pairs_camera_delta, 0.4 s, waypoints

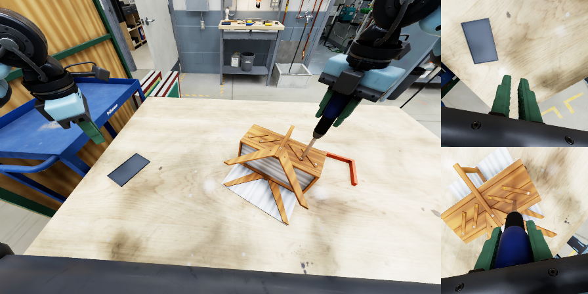R 268 -74 361, 1 67 74, 59 60 -54, 34. L -318 -27 381, 0 67 74, 60 59 -54, 12. Base. Head 3 48. Camera 546, 0 -67 -74

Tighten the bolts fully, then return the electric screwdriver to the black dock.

R: position x=-2 y=+1 z=+5 grip=-10 | L: position x=+0 y=+0 z=+0 | base forward=+0 left=+0 turn_left=+0.0
